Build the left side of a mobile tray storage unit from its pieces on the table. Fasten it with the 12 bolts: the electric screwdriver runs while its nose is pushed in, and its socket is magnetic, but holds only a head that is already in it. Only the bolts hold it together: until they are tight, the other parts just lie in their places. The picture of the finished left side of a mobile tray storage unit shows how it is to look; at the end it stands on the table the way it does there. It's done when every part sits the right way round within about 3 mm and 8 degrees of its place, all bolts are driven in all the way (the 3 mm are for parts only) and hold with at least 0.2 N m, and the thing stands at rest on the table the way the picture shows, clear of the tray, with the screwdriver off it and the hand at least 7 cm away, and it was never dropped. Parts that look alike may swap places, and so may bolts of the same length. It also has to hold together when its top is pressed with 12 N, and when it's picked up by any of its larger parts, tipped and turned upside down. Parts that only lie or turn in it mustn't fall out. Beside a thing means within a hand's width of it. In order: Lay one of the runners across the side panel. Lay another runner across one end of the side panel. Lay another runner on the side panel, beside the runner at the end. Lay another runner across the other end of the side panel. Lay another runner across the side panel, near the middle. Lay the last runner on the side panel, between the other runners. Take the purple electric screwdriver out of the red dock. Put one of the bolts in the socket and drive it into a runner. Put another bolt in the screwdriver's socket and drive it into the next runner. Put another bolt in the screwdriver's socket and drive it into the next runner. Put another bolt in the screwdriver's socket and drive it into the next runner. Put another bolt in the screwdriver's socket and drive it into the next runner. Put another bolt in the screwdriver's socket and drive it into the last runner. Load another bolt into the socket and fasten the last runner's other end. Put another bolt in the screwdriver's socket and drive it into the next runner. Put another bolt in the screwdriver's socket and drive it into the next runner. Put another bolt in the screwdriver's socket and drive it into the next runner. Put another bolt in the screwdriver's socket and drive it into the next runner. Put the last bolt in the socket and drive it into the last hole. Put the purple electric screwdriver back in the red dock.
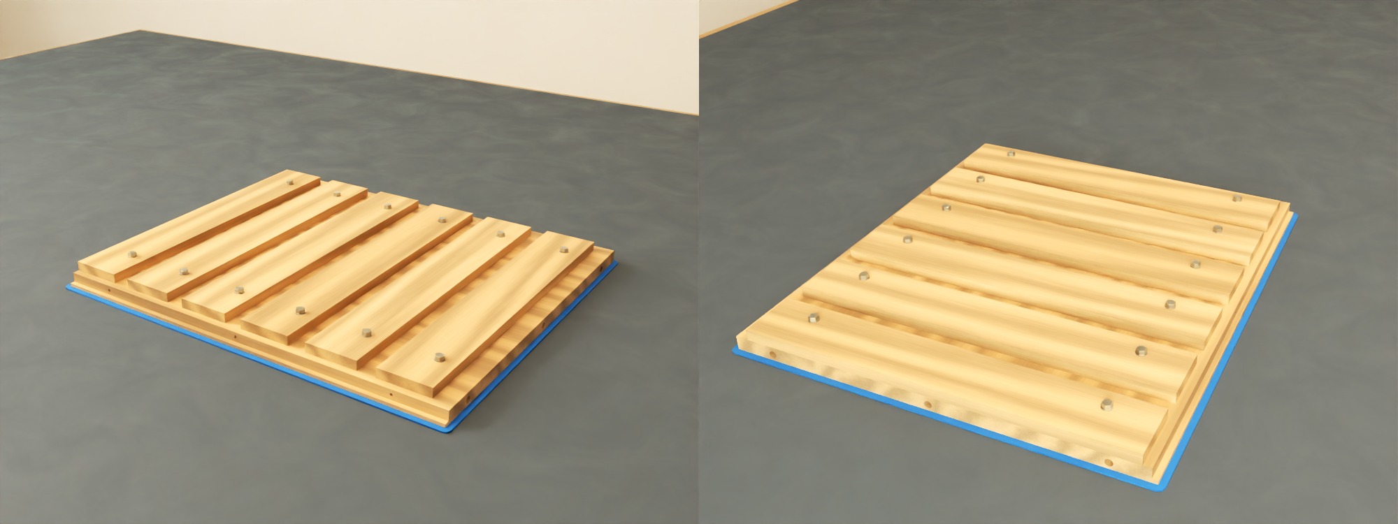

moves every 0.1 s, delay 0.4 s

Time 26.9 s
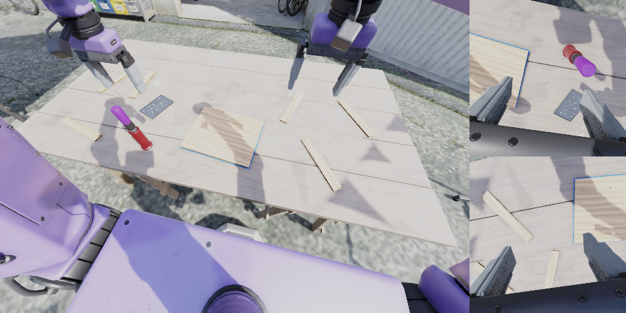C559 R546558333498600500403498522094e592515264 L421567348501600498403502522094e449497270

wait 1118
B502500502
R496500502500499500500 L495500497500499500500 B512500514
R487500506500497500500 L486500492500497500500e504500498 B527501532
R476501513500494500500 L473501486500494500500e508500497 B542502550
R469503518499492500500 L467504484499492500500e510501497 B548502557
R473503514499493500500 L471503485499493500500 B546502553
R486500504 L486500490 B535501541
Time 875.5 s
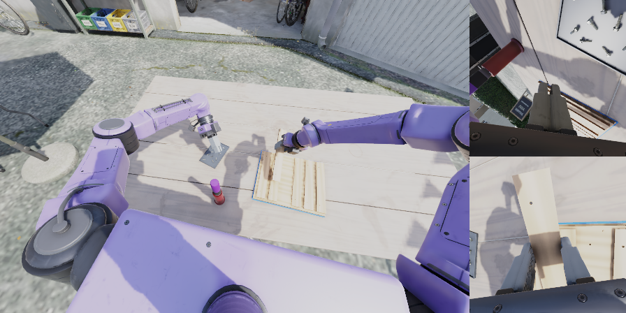C559 R552651348481594530596524487037e591537283 L480650346529569433552547571004e414585318

R512522469485504491500 L493514497520513503500
R508525479490502494500 L493514498520513502500
R504526489 L494514498520513501500
R501522496 L494514498520513500500
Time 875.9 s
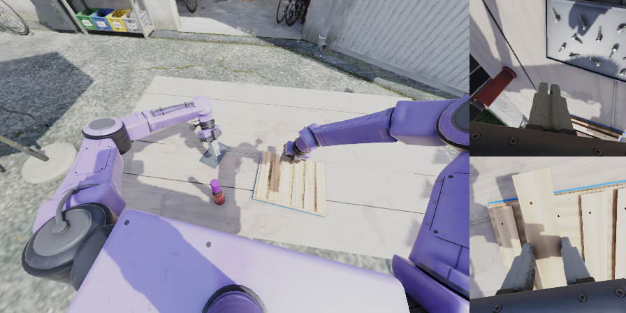C559 R559658335496600509597506478037e585536285 L477656345516583447561533572004e410585316

R499516499 L494513498519513499500
R499509499 L495511498518512498500
L495509498515510498500
L497506499512508499500e488504491
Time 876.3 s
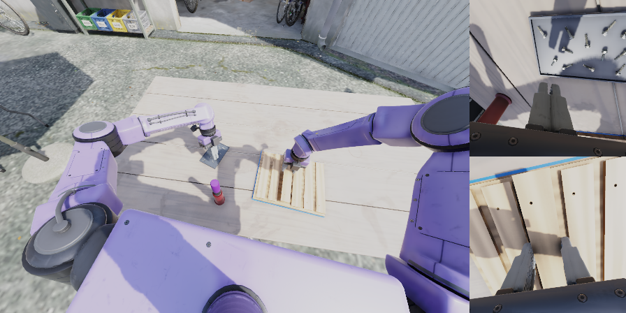C559 R561666330501600500597499476037e582541288 L475661344508594467572518567004e405584314

R500500500 L498504499508505499500
hold
hold
hold
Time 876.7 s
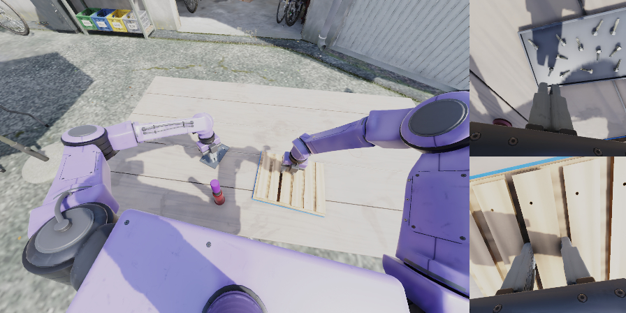C559 R561668330501600500597499476037e582542289 L473664344507598484580504560004e400585310

L500500500
hold
hold
hold
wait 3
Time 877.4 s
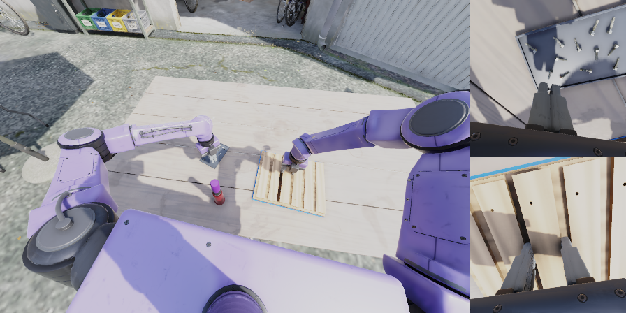C559 R561668330501600500597499476037e582542289 L473664344507599487581502558004e398585309

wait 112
R501502499
R501505499
R501507499
R501506500
R500505500
R500504500
hold
R500502500
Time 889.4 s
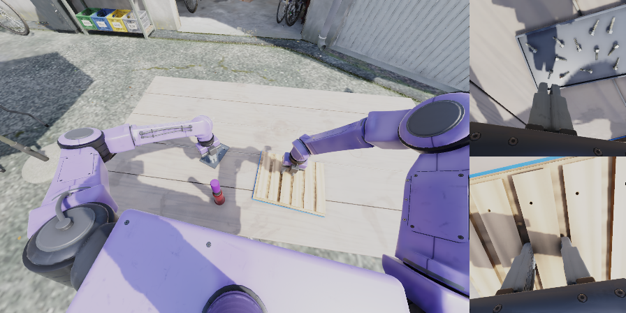C559 R561670330501600500597499476037e582544290 L473664344507599487581502558004e398585309

hold
hold
hold
hold
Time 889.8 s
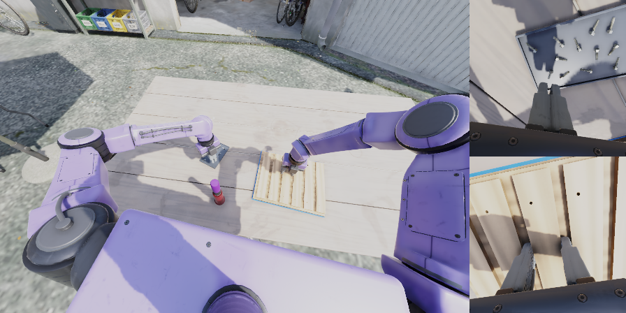C559 R561671330502600500597498476037e582544290 L473664344507599487581502558004e398585310

hold
hold
hold
hold
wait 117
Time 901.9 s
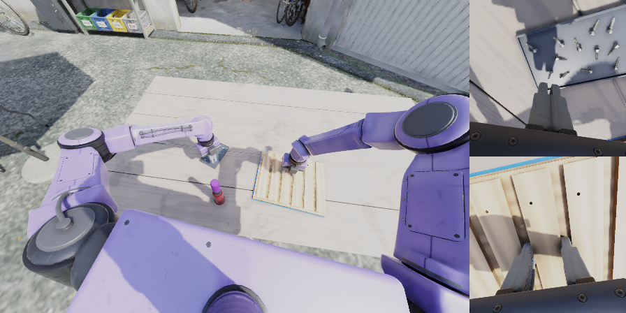C559 R561671330502600500597498476037e581544290 L473664344507599487581502558004e398585309

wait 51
R500501500500500501514
R500501500500500501504
hold
hold
hold
R501501500
R501500500
R501498500
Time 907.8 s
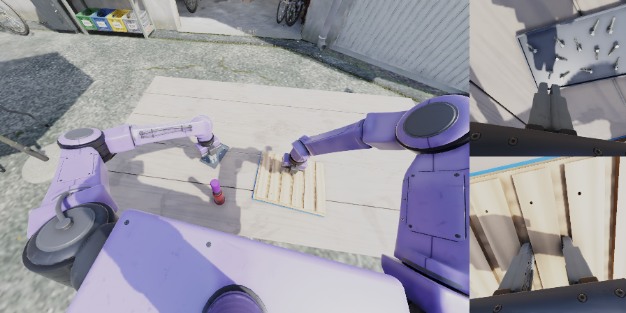C559 R561671330501600500597499476041e582544290 L473664344507599487581502558004e399585309

R501496500
R500491500
R500487500
R499482500
R500480500500500500519e499484493
R500483500
R500490500
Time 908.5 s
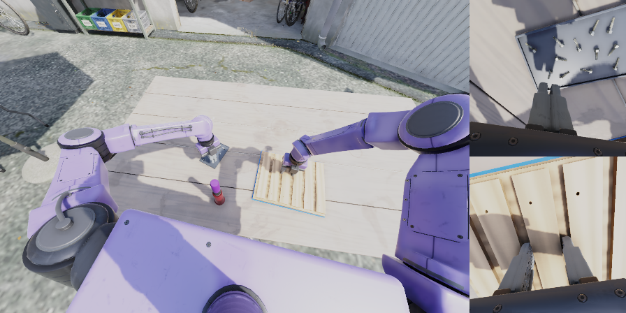C559 R561669330501600500597499476041e582543289 L473664344507599487581502558004e398585309

L500500500
hold
hold
hold
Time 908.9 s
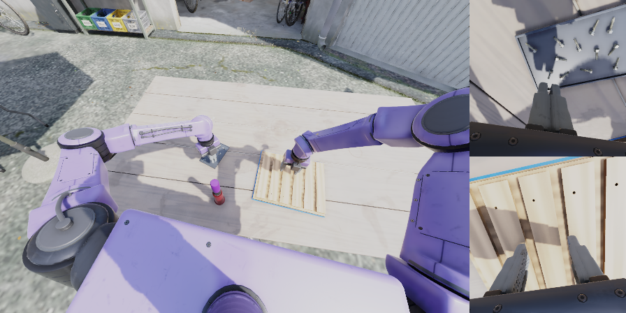C559 R561663330501600501597499476060e582538287 L473664344507599487581502558004e398585309

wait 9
R493496500
R476489502499500501500e494496500
R451478503499499502500
R426465501499499503500e482488500
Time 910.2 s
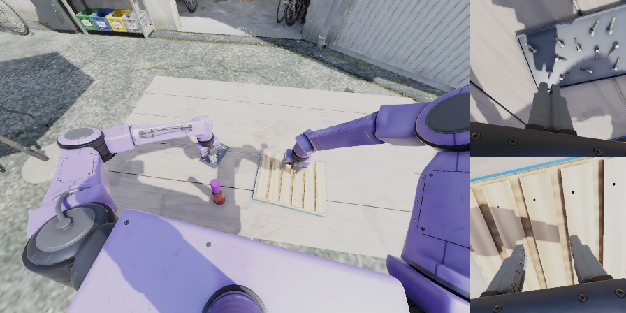C559 R561663330501600500597499476060e582538287 L473664344507599487581502558004e398585309

R405453494499498503500e475484499
R392443484499497503500e472481497
R386436471498496502500e466480495
R389433458499496500500e464479493
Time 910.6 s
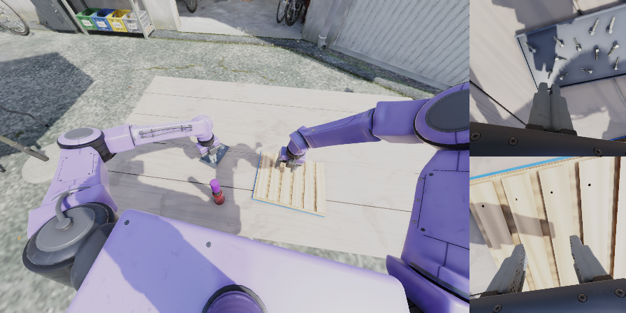C559 R548657330499600500597501476060e578535287 L473664344507599487581502558004e398585309

R398434447499496498500e465481491
R412440442500496497500e467482490
R429448442501496497500e472485490
R447459448
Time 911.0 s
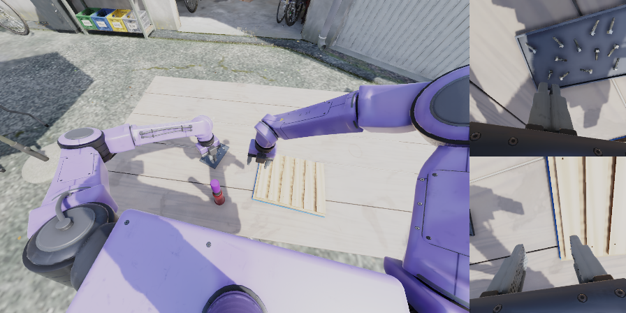C559 R512637323497600498598502480060e568529285 L473664344507599487581502558004e398585309

R465471459501498498500e484492493
R481483475
R492492488
hold
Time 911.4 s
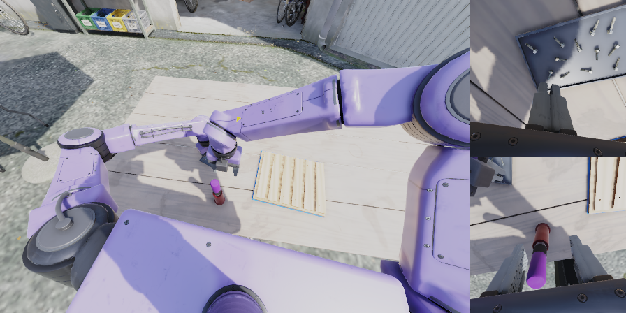C559 R486618304501600500599499484060e557523282 L473664344507599487581502558004e399585309

hold
R500500500
hold
hold
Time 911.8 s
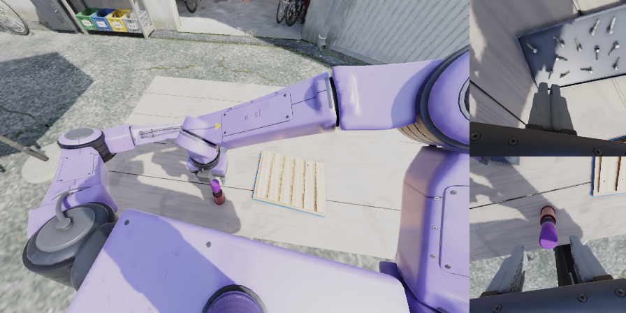C559 R481614298502600500599498485060e555522281 L473664344507599487581502558004e398585309

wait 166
R500502500 L500503500500502500500
R500506500 L500507499500503500500
R500514499 L500514499500505500500
R500521499 L500518499500506500500
R501530499 L500517499500506500500
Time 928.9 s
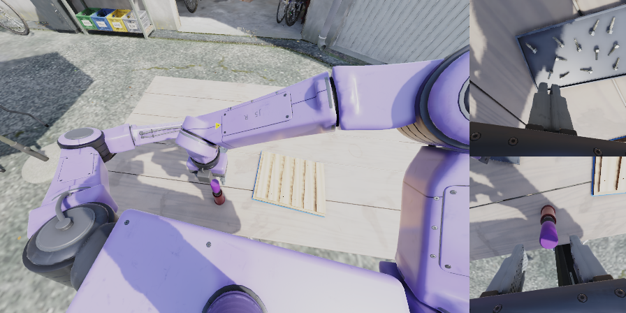C559 R481614298502600500599498485060e555522281 L473664344507599487581502558004e398585309

R501536499 L500513500
R501537499 L499508501
R500536498 L498505502
R500530499 L498502502502500501500
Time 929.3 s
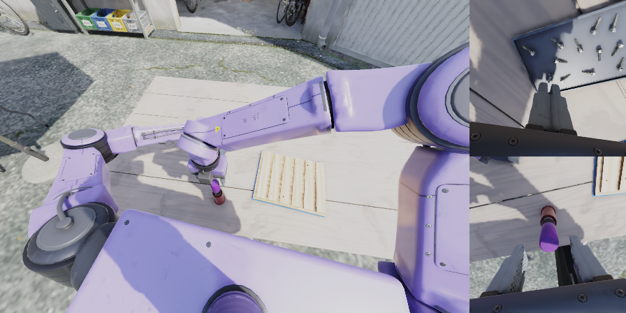C559 R481619298502600500599498485060e553524283 L473669344506599486584502553004e400587310

R500525499 L499501502503500502500
R501518500 L500501501505500503500
R500512500 L500501501505500503500
L500502500505500503500
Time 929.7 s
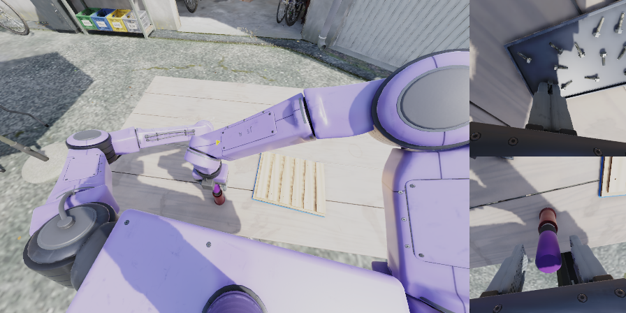C559 R481631298502600500599498485060e550530286 L473672344506599486586502552004e400588310

R500502501501500500460 L500502500504500503500
R500500501501500500460 L500502499503500502500
R500500500500500500460 L500502499502500501500
R500500500500500500490
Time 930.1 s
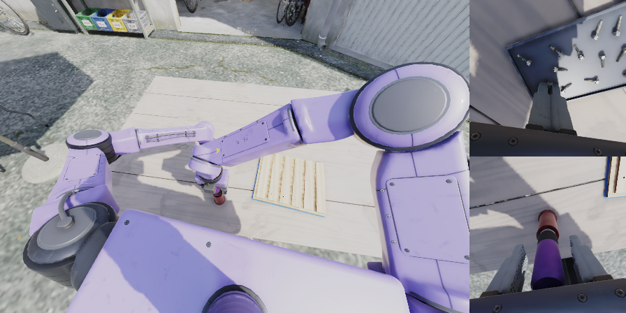C559 R481637298502600500599498485060e548532287 L472672344503600491586502552004e401588310

R500500500500500500490
R500500500500500500490 L500502499500500500500
hold
hold
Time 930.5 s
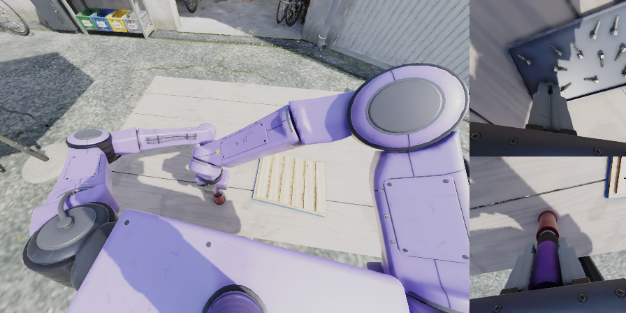C559 R481637298502600501599498485031e548532287 L472672344501600495586502552004e401587310

hold
hold
hold
hold
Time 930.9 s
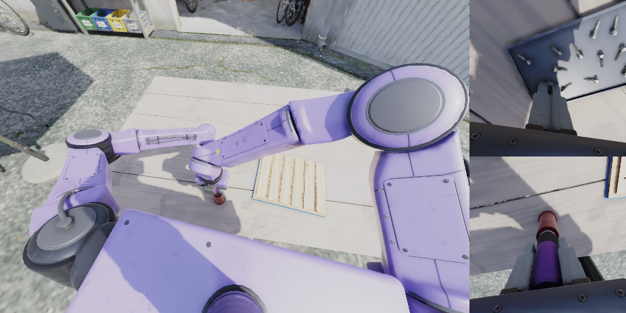C559 R481637298502600501599498485031e548532287 L472672344501600496586501552004e401587310

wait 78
L500501500499500500495
hold
hold
hold
hold
hold
hold
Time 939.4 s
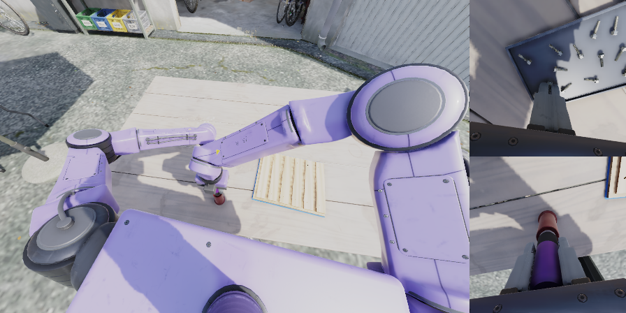C559 R481637298502600501599498485031e548532287 L472672344501600496586502552002e401587310

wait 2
L501494499500499500500
L501486499501498500500
L503482500502494501500e497495500
L503485501504488503500
L505492501505482504500
L506496502506479505500
L507498501506478506500
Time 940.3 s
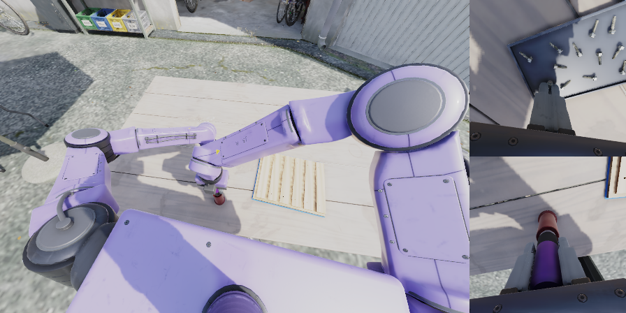C559 R481637298502600500599498485031e548532287 L473669344501600496584501554002e400586310

L506498501506478506500e513500508
R500497500 L505499500505478507500
R500494500 L505499500505478507500
R500486500 L505499500504478507500
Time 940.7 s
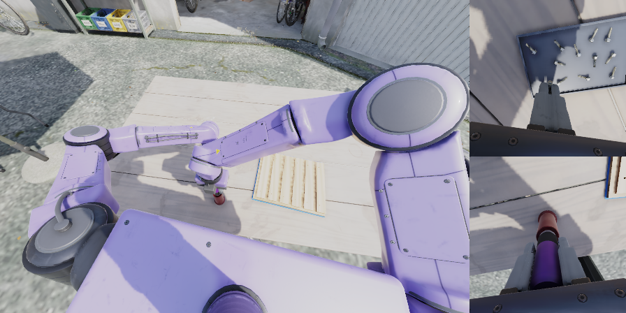C559 R481637298502600500599498485031e548532287 L475666345496600502571501571002e402585312

R500477500e506487494 L506498499504478508500e519499510
R500467499 L506498499504477508500
R500460499 L505499498503477508500
R501456499 L505499498503477508500
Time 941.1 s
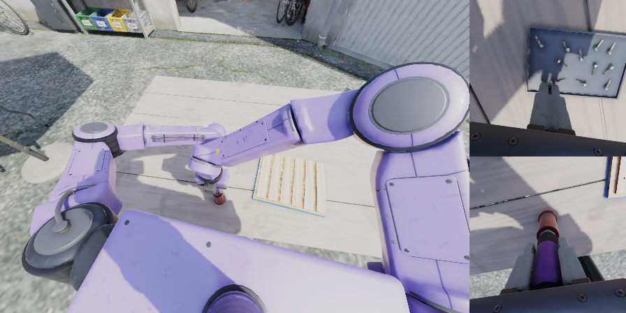C560 R481635298502600500599498485031e549531287 L476666345487599506550502587002e407584315

R500454500 L505498498502478508500
R500453500 L506497498501478509500e524498509
R500453500e511481486 L506497498501478509500
R503457503 L506497497500478509500
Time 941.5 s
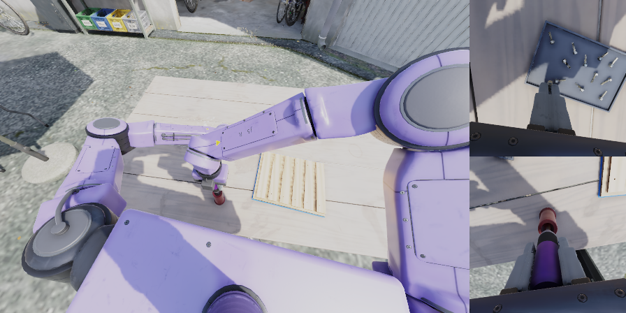C559 R481624297502600501599498485031e552526284 L478666345476597505525501597002e414584318

R507463507 L505498497500478508500
R514476516 L505498497499478508500
R522487526 L506498497499478508500e523498505
R529498535 L507498497498478508500
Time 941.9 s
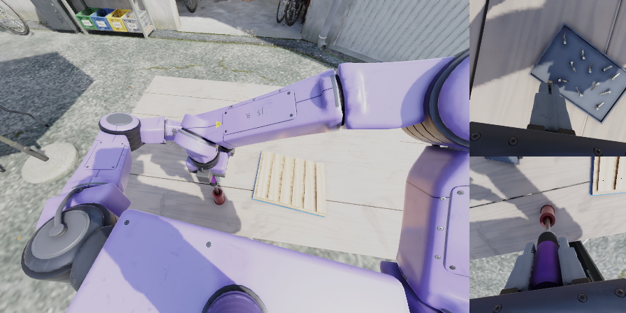C559 R481608298502600501599498485031e557520279 L479665344466594499500501600002e422583321

R534503539 L507498497498477508500
R536505540 L507498497497477508500
R536505540e519506504 L507497496497477508500
R535506540 L508498495496478507500
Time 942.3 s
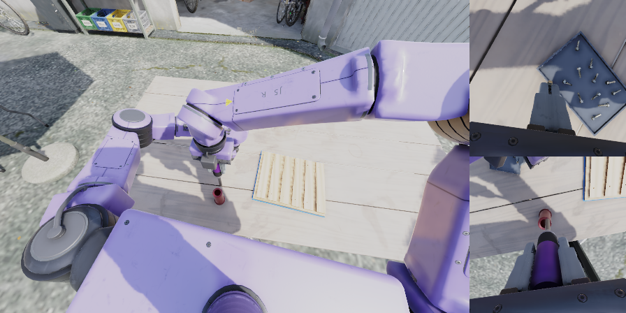C559 R487602305502600500599498485031e562519278 L481664343459591488474501597002e430581323

R535506542 L508498495495478507500e520503500
R535506541 L508498495495478506500
R535506540 L508498496495478506500
R533505536 L509497496494478506500
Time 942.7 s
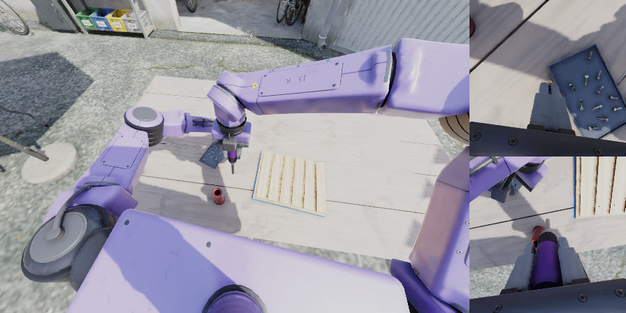C559 R499604318502600500599498485031e569521280 L483663342456586473449501586002e438580324

R528504531 L509497496494478506500
R521503524e505504504 L509497495493478506500
R514501517 L509497495493477505500e512508496
R507500509 L509497496493477504500
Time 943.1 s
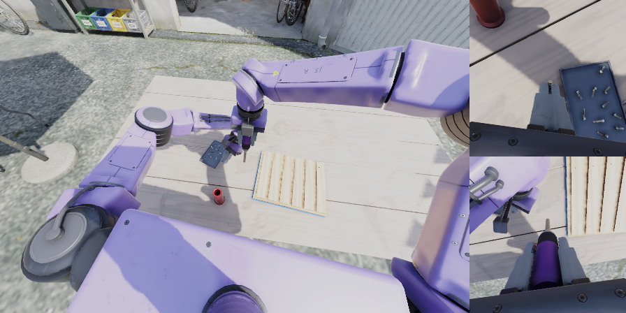C560 R511606332502600500599498485031e574525282 L486662340459581457429501570002e444581323

L509498496493477504500
L510498496493478503500
L511497496492478503500
L511497497492478502500
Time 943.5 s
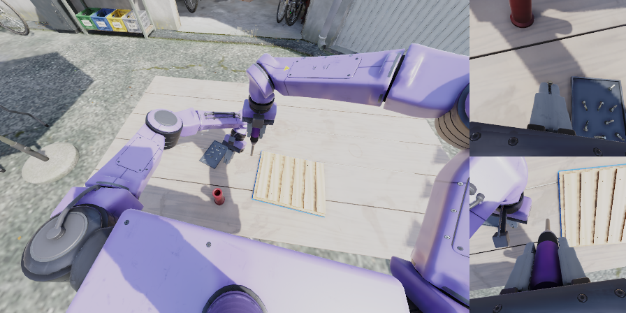C560 R516608339502600500599498485031e575527283 L489662339468574441413501549002e449584322

L511497497492478502500
L511498497492478501500
L511497497492477501500
L512497497491477500500
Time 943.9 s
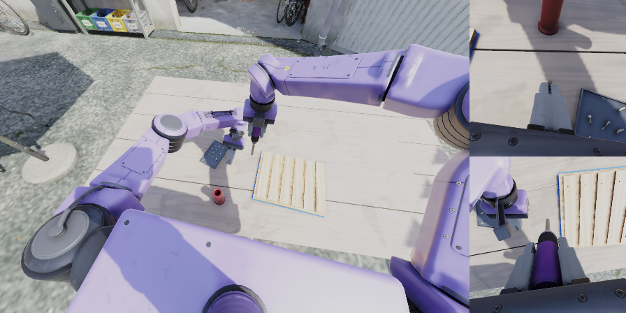C559 R517608339502600500599498485031e575527283 L492661337482568429403501525002e452586321

L512497498491477500500e488510499
L513497498491478499500
L512497499492478499500
R500499500 L512496499492478498500
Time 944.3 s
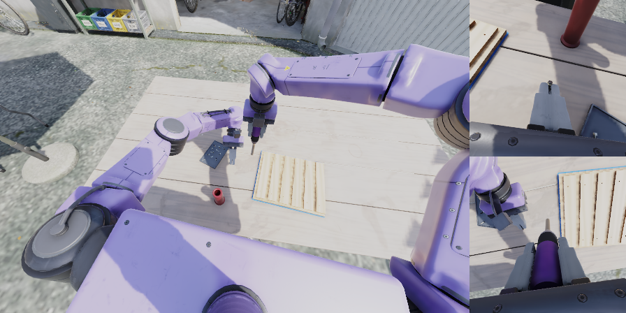C559 R517608339502600500599498485031e575527283 L496661336501560420400501499002e451588321

L512497499492477497500
L513496500492477497500
L512497501492477496500
L512496501493477496500
